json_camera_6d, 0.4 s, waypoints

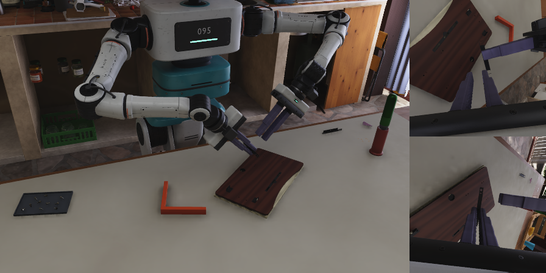R 147 40 1227, 62 47 63, 67 -74 -11, 6. L 192 -7 1267, -62 77 14, -72 -47 -51, 21. Base. Camera 774, 2 -85 -52
{"right": {"position": [0.147, 0.040, 1.227], "rotation": [-0.409, -0.488, 0.771, 0.666, -0.737, -0.113], "gripper": 0.006}, "left": {"position": [0.192, -0.007, 1.267], "rotation": [0.330, 0.419, -0.846, -0.716, -0.473, -0.514], "gripper": 0.021}, "base": [0.000, 0.000, 0.000]}

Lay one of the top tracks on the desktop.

{"right": {"position": [0.157, 0.041, 1.245], "rotation": [-0.183, -0.624, 0.759, 0.860, -0.476, -0.183], "gripper": 0.004}, "left": {"position": [0.272, -0.020, 1.330], "rotation": [-0.022, 0.287, -0.958, -0.874, -0.470, -0.120], "gripper": 0.080}, "base": [-0.001, 0.000, 0.000]}
